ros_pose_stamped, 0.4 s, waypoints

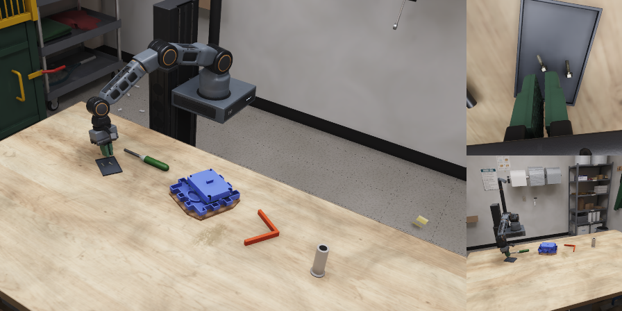R -50 -596 814, 22 -5 -97, -22 -98 0, 7. Base. Camera 1179 -1848 1964, -39 74 -55, 85 51 8
pose: {position: {x: -0.0500, y: -0.5965, z: 0.8141}, orientation: {x: 0.987, y: -0.110, z: 0.114, w: 0.012}}
gripper: {position: 0.0066}
base: {forward: 0.0000, left: 0.0000, turn_left: 0.000}

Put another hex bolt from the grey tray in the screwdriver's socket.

pose: {position: {x: -0.0378, y: -0.6258, z: 0.7840}, orientation: {x: 0.987, y: -0.110, z: 0.114, w: 0.012}}
gripper: {position: 0.0083}
base: {forward: 0.0000, left: 0.0000, turn_left: 0.001}
